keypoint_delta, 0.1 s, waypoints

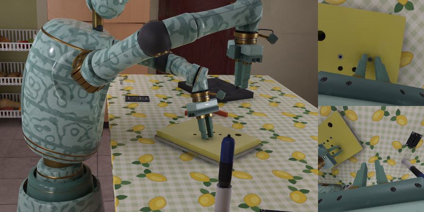R 257 326 1252, 0 100 0, 43 0 -90, 20. L 193 566 1435, 21 94 -27, -79 0 -62, 20. Base. Camera 617, 1 31 95, 100 -4 0

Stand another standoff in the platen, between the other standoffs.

R500500500502500496498500504 L504484498492504511491505511 B500499500
